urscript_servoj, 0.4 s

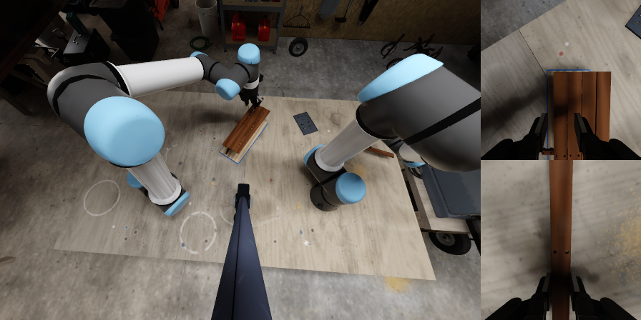R joints -56 -4 142 138 90 -130, 356 -620 57, 0 0 -100, -96 28 0, 23. L joints 33 13 102 122 90 3, 471 -8 186, 11 -7 -99, -50 -86 1, 37. Camera -103 4 839, 37 3 -93, 7 -100 0
servoj([-0.9799, -0.0783, 2.4834, 2.4082, 1.5706, -2.2693]) # right
rq_move(186) # right
servoj([0.5773, 0.2216, 1.7857, 2.1325, 1.5674, 0.0504]) # left
rq_move(146) # left

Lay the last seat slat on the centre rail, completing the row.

servoj([-0.8444, -0.1622, 2.3042, 1.9859, 1.5987, -2.0807]) # right
rq_move(211) # right
servoj([0.4471, 0.0482, 1.9374, 2.2929, 1.2738, 0.1633]) # left
rq_move(147) # left
